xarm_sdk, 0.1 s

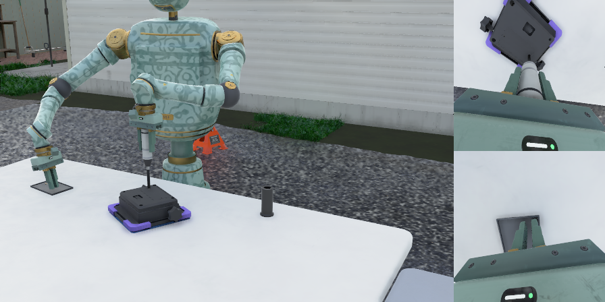R 461 -339 33, 5 21 -98, 97 -24 0, 11. L 490 78 226, 2 -1 -100, -26 -97 0, 34. Base. Camera 2069 875 742, -91 -29 -29, -30 95 -1
right.set_servo_cartesian([460.5, -339.0, 32.7, -179.9, -12.8, 76.0])
right.set_gripper_position(85)
left.set_servo_cartesian([490.1, 77.8, 225.6, 179.9, -1.4, -15.2])
left.set_gripper_position(262)
base.move(0.0, 0.0, 0.0)

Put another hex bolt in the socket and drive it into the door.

right.set_servo_cartesian([460.6, -339.1, 32.6, -180.0, -12.8, 76.0])
left.set_servo_cartesian([490.3, 78.6, 223.8, 179.9, -1.2, -15.2])
left.set_gripper_position(0)
